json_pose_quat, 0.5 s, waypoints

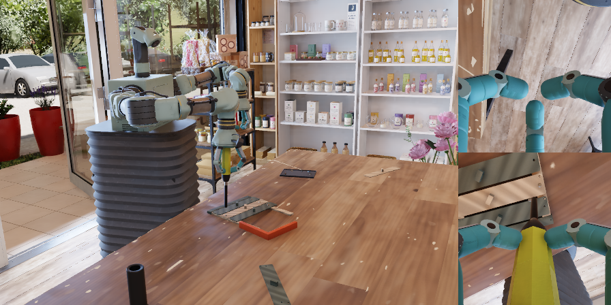R 472 -337 155, -3 -8 -100, -97 -25 5, 25, tips 0 -21 132, 18 8 132, -16 12 132. L 369 295 173, 0 0 -100, -88 -47 0, 15, tips 0 15 132, 13 -8 133, -14 -8 133. Base. Camera 879 -1700 592, -27 93 -25, 96 27 -3
{"right": {"position": [0.472, -0.337, 0.155], "rotation": [0.041, 0.792, -0.609, 0.012], "gripper": 0.025, "thumb": [0.000, -0.021, 0.132], "index": [0.018, 0.008, 0.132], "middle": [-0.016, 0.012, 0.132]}, "left": {"position": [0.369, 0.295, 0.173], "rotation": [0.001, 0.857, -0.516, 0.003], "gripper": 0.015, "thumb": [0.000, 0.015, 0.132], "index": [0.013, -0.008, 0.133], "middle": [-0.014, -0.008, 0.133]}, "base": [0.000, 0.000, 0.000]}

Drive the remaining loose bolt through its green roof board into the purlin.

{"right": {"position": [0.469, -0.337, 0.154], "rotation": [0.001, 0.792, -0.610, -0.020], "gripper": 0.011, "thumb": [0.000, -0.011, 0.126], "index": [0.006, 0.001, 0.124], "middle": [-0.004, 0.004, 0.123]}}
